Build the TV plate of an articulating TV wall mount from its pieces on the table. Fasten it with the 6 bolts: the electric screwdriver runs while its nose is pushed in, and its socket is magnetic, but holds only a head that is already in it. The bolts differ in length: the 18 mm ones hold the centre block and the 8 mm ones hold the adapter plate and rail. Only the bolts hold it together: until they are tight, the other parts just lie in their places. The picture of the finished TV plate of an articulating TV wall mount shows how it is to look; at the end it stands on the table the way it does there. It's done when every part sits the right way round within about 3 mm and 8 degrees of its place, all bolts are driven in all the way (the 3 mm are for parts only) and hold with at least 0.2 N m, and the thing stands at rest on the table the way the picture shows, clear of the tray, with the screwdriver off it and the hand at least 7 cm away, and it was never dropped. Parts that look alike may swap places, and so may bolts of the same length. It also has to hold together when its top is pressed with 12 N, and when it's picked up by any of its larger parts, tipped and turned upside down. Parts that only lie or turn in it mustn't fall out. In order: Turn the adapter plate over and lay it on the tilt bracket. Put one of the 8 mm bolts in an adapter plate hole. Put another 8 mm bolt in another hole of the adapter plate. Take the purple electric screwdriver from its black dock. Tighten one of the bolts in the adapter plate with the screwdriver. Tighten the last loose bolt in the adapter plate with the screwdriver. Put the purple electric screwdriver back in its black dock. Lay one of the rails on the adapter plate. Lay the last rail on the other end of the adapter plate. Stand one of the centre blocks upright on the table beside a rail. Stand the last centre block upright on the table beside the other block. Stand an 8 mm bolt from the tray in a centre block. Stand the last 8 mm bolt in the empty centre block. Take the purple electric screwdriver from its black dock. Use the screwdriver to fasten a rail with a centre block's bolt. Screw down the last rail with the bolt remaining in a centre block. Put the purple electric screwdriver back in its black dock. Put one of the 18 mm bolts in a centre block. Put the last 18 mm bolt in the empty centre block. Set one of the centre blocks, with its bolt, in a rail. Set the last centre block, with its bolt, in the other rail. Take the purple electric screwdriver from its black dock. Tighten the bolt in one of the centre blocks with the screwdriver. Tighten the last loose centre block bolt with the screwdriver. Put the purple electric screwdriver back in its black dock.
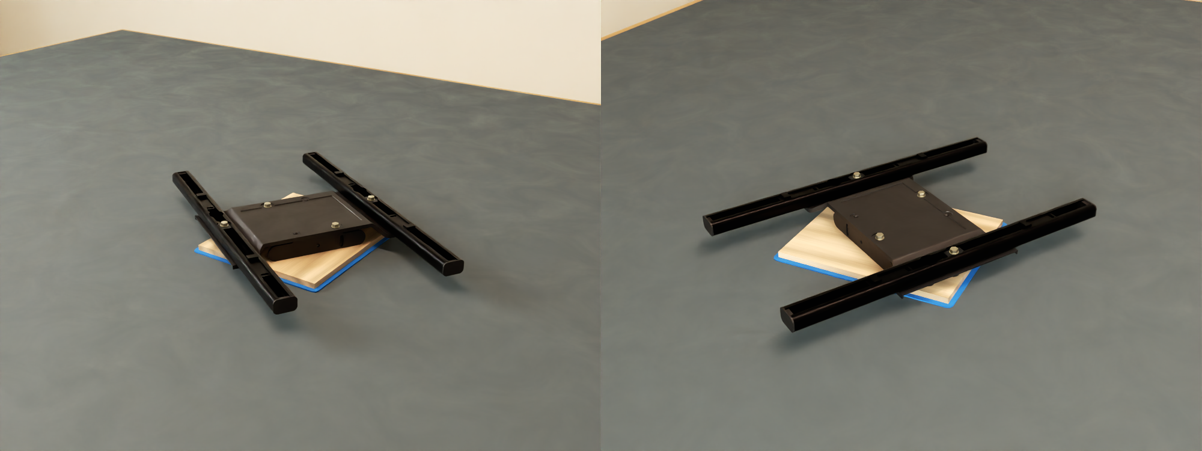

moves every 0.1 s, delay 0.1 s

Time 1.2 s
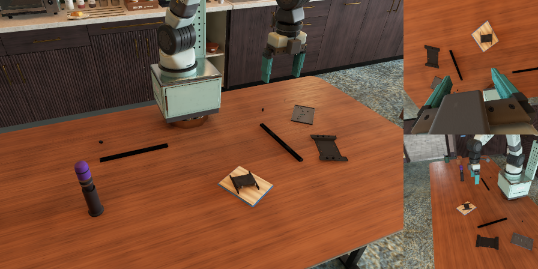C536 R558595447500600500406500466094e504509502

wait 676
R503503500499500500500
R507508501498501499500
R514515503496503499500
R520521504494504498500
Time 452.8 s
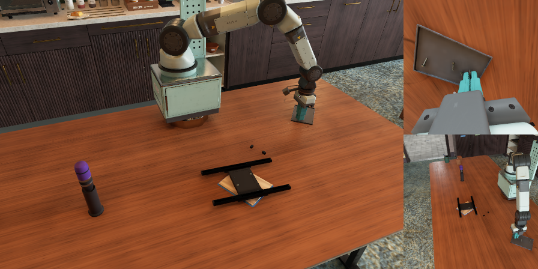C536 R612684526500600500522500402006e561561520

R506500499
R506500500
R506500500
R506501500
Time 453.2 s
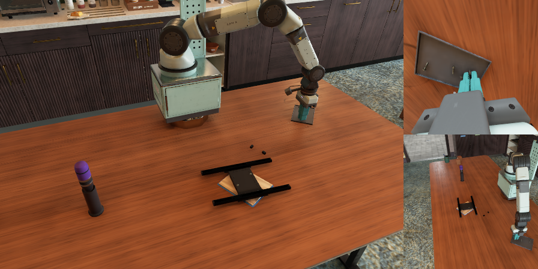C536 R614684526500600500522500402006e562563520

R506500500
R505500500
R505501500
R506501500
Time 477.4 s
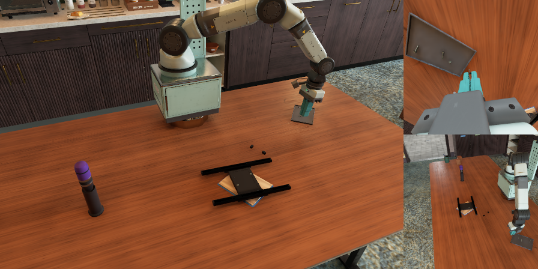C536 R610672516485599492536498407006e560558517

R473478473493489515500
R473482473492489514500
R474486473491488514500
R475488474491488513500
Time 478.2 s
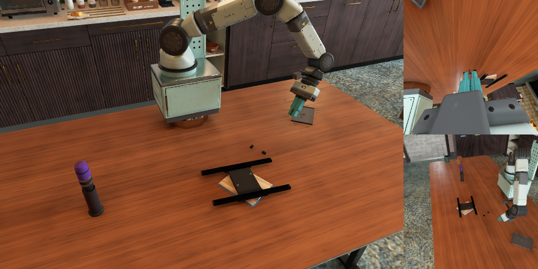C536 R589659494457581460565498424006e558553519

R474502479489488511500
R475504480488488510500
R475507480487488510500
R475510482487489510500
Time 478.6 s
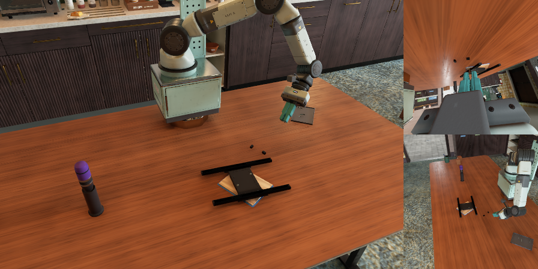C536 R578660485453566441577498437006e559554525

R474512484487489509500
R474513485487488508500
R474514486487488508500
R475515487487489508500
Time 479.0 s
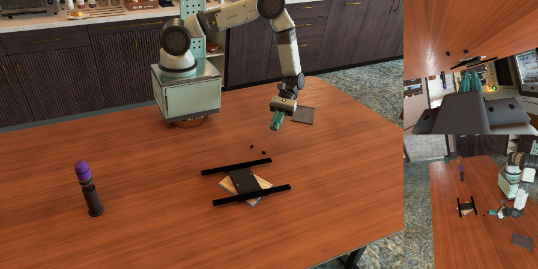C536 R568665478457547423587498451006e562562533

R478517489488490506500
R481519490490492505500
R489518494494495503500
R496515498
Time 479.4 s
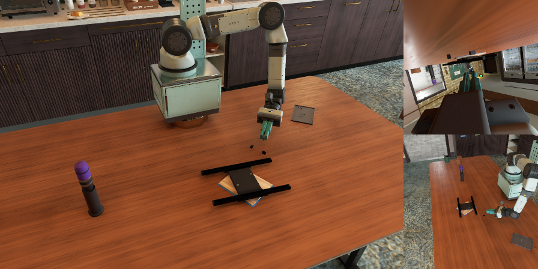C536 R558672473466529411593499464006e565576541

R500509500
R500503500500500500500
hold
hold
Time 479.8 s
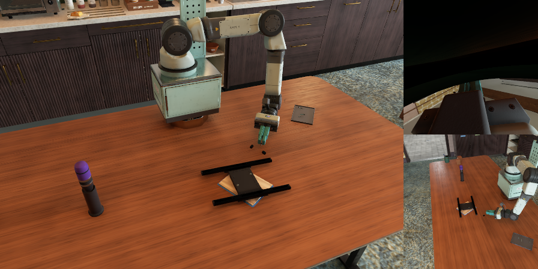C536 R557676472467527409594500466006e566581542

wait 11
R499500500
R494500502
R488500504
R484500505
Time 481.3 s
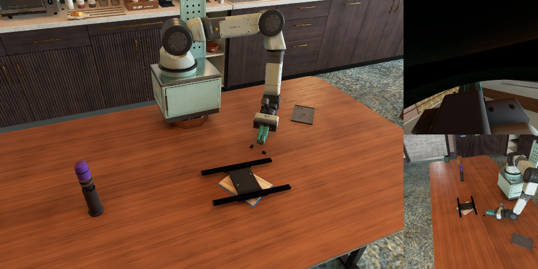C536 R556676473467527409594500466006e566581542

R483500506
R486503505
R491505503
R495504501
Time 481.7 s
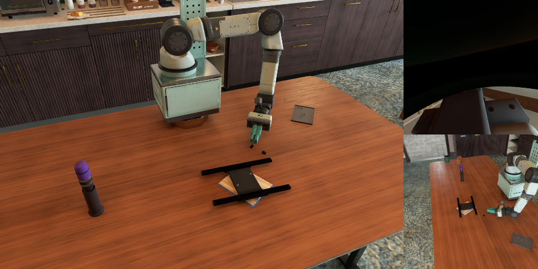C536 R550676475467527409594500466006e565581545

R498502501
hold
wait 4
R500501500
R500502500
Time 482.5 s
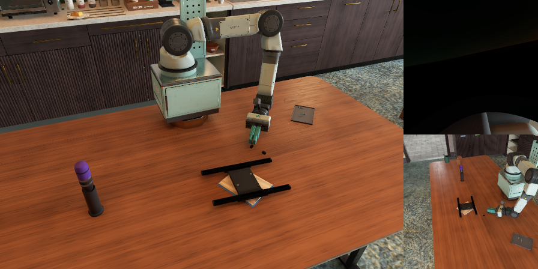C536 R549677475467527409594500466006e566582545

R500503500
hold
R500503500
R500503500
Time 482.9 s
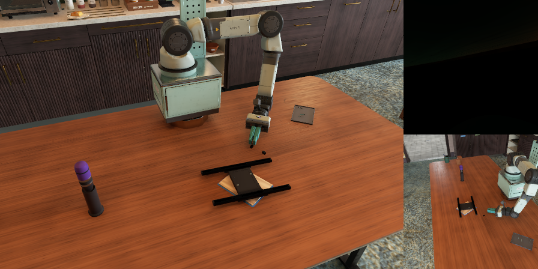C536 R549678475467527409594500466006e566583545

R500503500
R500502500
R500502500
hold
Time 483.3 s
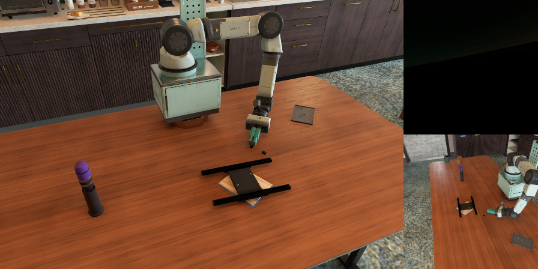C536 R549679475467527409594500466006e566584545

hold
hold
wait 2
R500500500500500500515
R500500500500500500508
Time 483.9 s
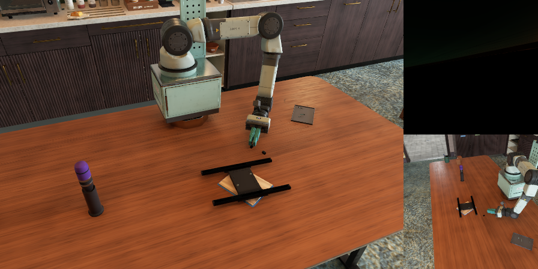C536 R549680475467527409594500466006e566584545

hold
hold
hold
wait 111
R500496500
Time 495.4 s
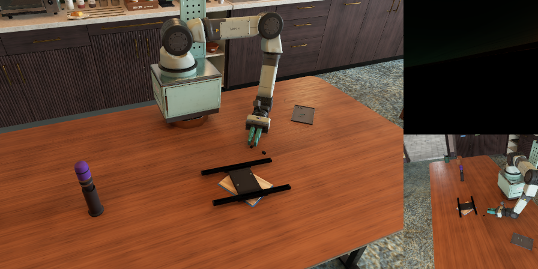C536 R549680475467527409594500466014e566584545

R500489500
R501484501501503499500
R503484503502510498500
R505487504503515497500
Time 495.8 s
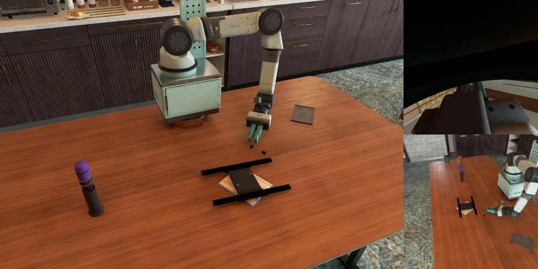C536 R549675475464528411593499463014e565580545

R506492505504518496500
R506495506504519496500
R507497507504519496500
R507497507504518496504
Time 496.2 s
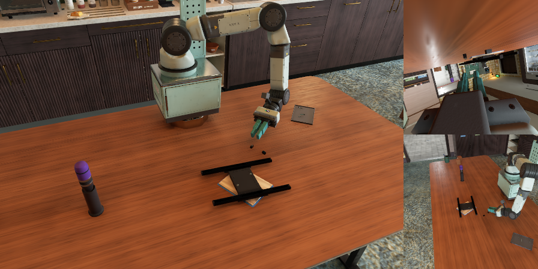C536 R552672478445535424580497440014e565573535

R507497507504519496500
R507497507504519496500
R508497507504519496497
R508497507503519495500
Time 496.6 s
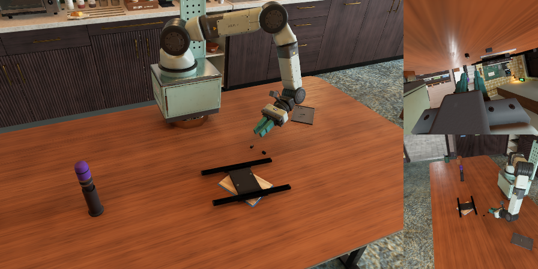C536 R555670481429542443561497421018e565571525

R508498508503519495500
R508498509502518495500
R508498509502519495500
R509498509502519495500
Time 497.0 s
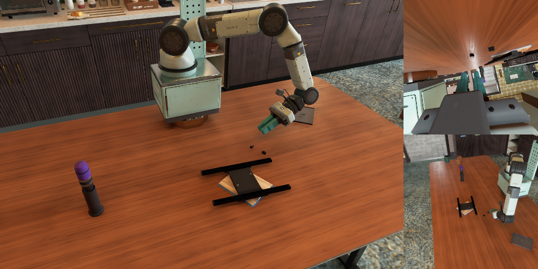C536 R558669484420550465538497408015e564571516

R510498509502519495500
R510499510501519494504
R510499509501519494500
R510499509500519494500
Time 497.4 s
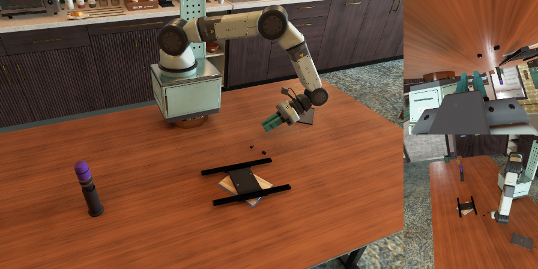C536 R562669488418557489511497401015e562571509

R511499509500518494500
R511500509500519494500
R511500509500519495500
R511500509499519495500
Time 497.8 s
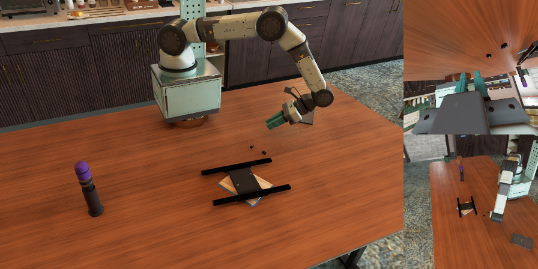C536 R567668492423563511484497401019e560571503

R512500509498519495500
R512500510498519494503
R511501510498519494500
R511500509498519495500
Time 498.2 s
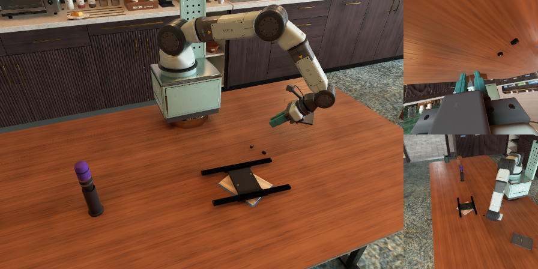C536 R572668496434569528458497409021e558569499

R512500509497518495496
R512501509497518495500
R512501509497519496500
R512500508496519496500
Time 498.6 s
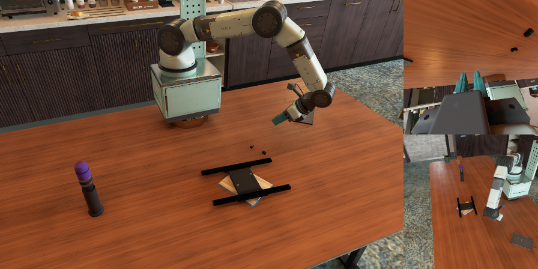C536 R576669500448575541435497424018e556565496

R512501508495519496500
R512501508495519496500
R512501507496519496500
R513501507496519497504
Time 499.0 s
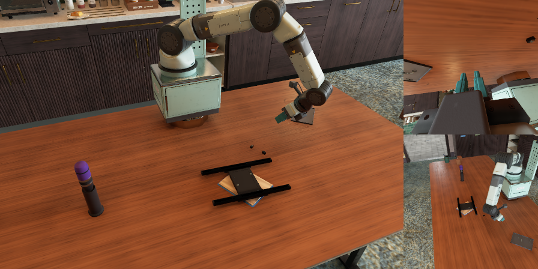C536 R581669503464580548417497444018e554560495

R513501507495519497500
R512501508495519498500
R512500508495519498497
R512501509495519498500
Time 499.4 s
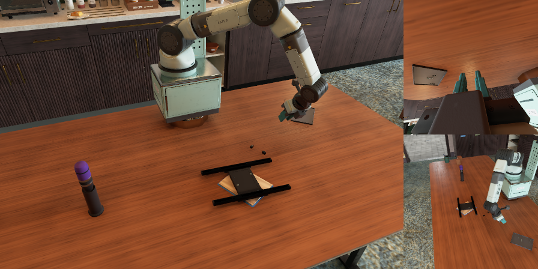C536 R587669506481585550405497470022e552556495

R512501508494518498500
R511501508494518499500
R511500507494519500500
R512500507494519500500
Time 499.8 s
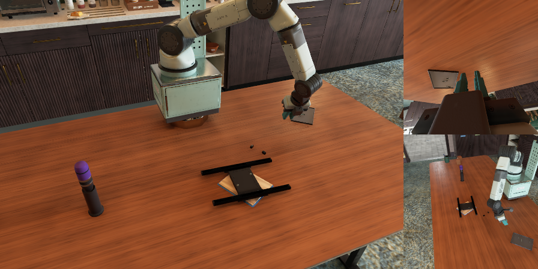C536 R591670509496589546400497496019e551551498

R512501508494519500500
R511501507495519501505
R510502508495519501500
R509502508494519502497
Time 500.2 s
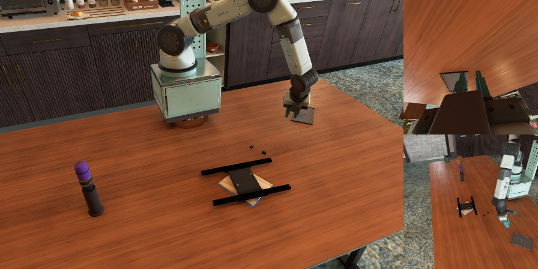C536 R596670512507592539403497524024e551547503

R509501508494518502500
R510501508495518502500
R509501508495519502500
R508501507495519503500
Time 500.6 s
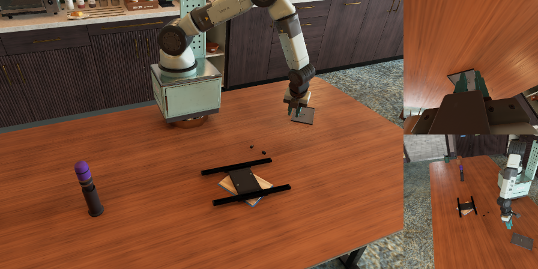C536 R600671516513595529413497548021e552545511

R508501508495519503500
R509501508495519503500
R508502509496518504504
R508502509496518504500
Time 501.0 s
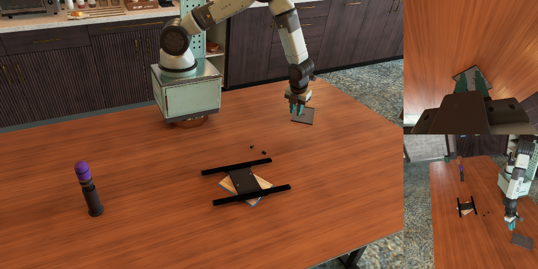C536 R603671519515597518429498571021e554545522

R507502509496518505500
R507501510497519505500
R506501509497519505500
R506502509497519505500
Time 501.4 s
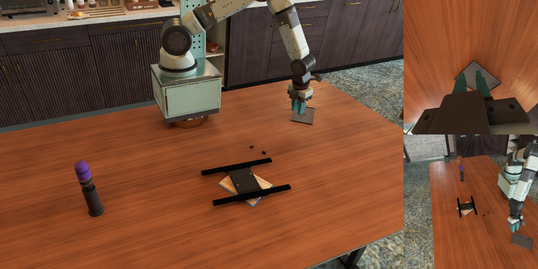C536 R606672523512599510450497587025e556547537

R507502511497519505500
R508501510497518505503
R507502511498519505500
R506503511498519505500
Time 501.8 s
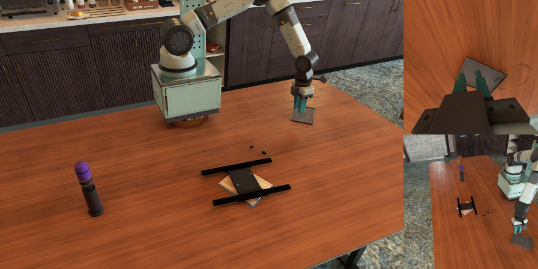C536 R609672527507600504475498597028e557553549

R506506510497518505496
R505509508498514504500
R503514505499508503500
R501512501500503501500
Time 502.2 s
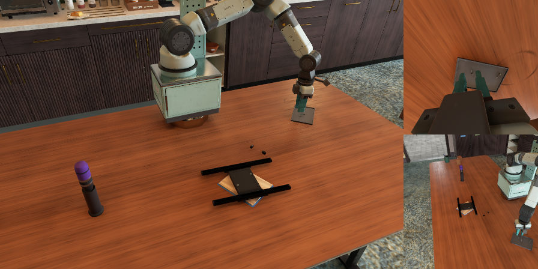C536 R611675531501600500499500600024e558560558

R500507500
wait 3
R500500500
hold
hold
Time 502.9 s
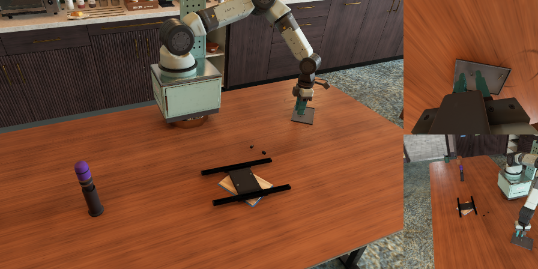C536 R611678531500600500500500600024e559563558

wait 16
R500500500500500500487
R500502500
R500504501499501500500
R500505501
R500505501
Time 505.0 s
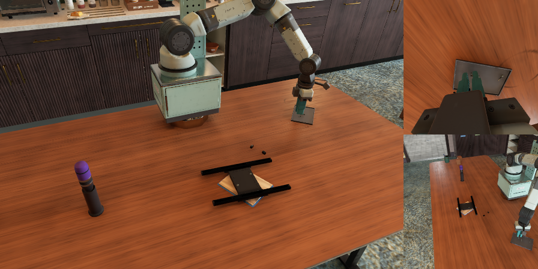C536 R611679531500600500500500600011e559564558

R500506500
R499506500500501500500
R499506500
R499505500
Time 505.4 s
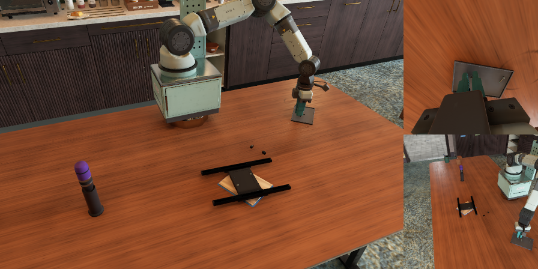C536 R611681531500600499501501600011e559566558

R500506500
R500505500
R500504500
R500503500
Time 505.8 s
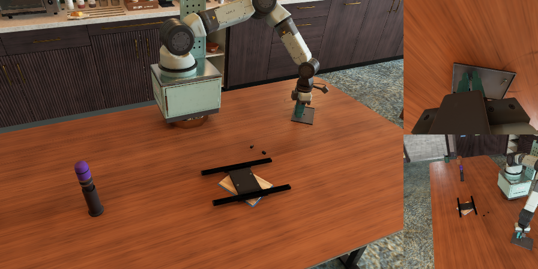C536 R611683531500600499501501600011e560567558

R500503500
hold
R501502500
R500502500
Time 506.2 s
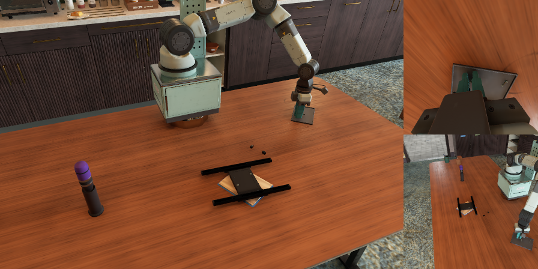C536 R611685531500600500501500600011e560568558

R500502500
R500500500
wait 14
R500500500500500500489
hold
hold
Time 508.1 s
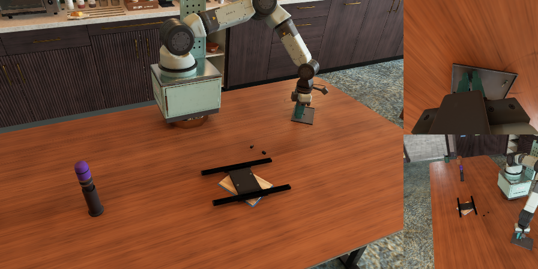C536 R611685531500600499501501600011e560568558

hold
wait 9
R500499500
R500495499
R501493497
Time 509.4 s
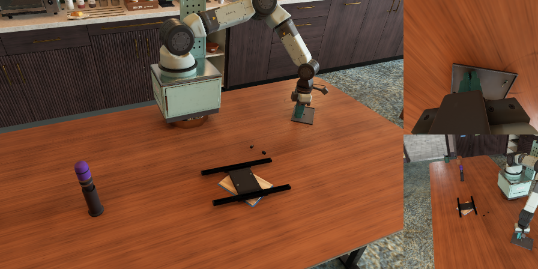C536 R611685531500600499501501600006e560568558

R502496495
R502501494501500500500
R501505497
R501506500
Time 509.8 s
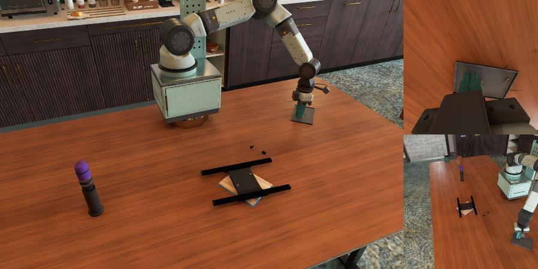C536 R612683530500600500501500600006e560567557

hold
hold
hold
hold
Re501497495
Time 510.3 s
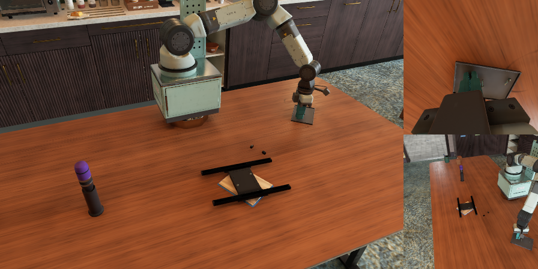C536 R612685530500600500501500600006e561568556

R500500500500500500515
R500500499500500500506
hold
R502499500
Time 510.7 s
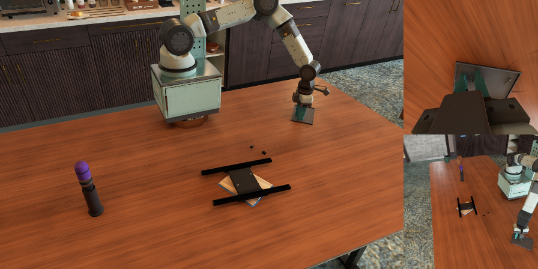C536 R612685529500600500501500600019e561568555

R506498500
R509498500
R512499500
R511500500
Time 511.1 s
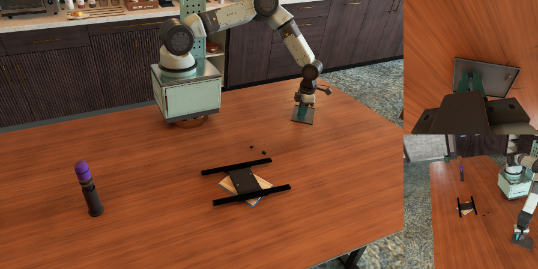C536 R615684530500600500501500600012e561569555

R508500500
R505501500
R502502500
R501502500
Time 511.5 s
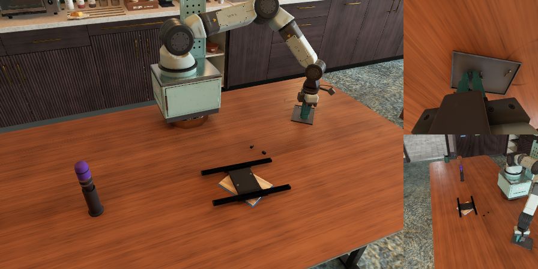C536 R618684530500600500501500600012e562571554

hold
hold
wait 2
Re501496494
hold
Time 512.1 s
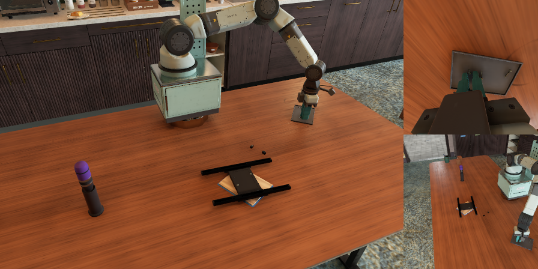C536 R618685530500600500501500600012e562572554

hold
hold
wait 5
R500500500500500500488
hold
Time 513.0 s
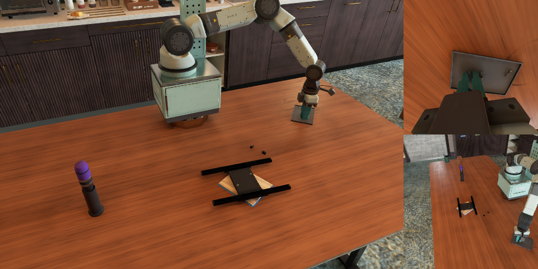C536 R618685530500600500501500600012e562571552

hold
hold
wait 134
R500497500
R500490500
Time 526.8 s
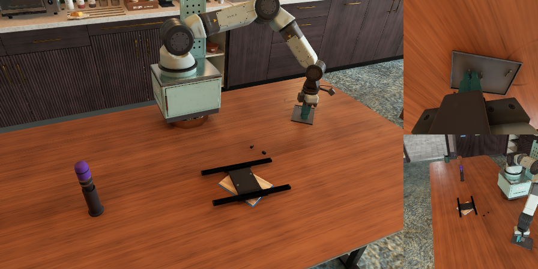C536 R618685530500600500501500600006e562571552

R499484498500496499500
R497482494501490497500
R496484490502484496500
R496486489502482495500
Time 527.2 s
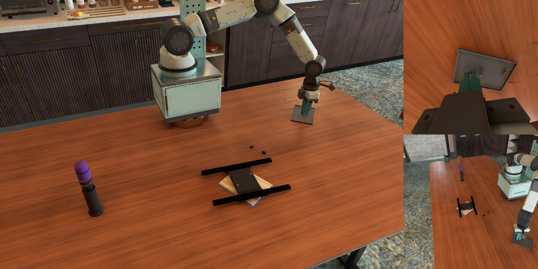C536 R617679528503600501492499600006e561565551

R496488489502481495500
R496489489503481494500
R496489489503481495500
R496489489503482495500
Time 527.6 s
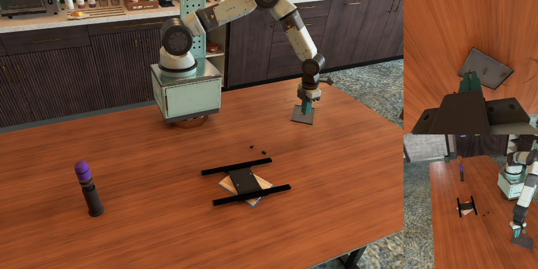C536 R616674523510599506465497594006e560556542

R496489490503482495500
R495490490503481495500
R495490491503481495500
R495491490503481495500
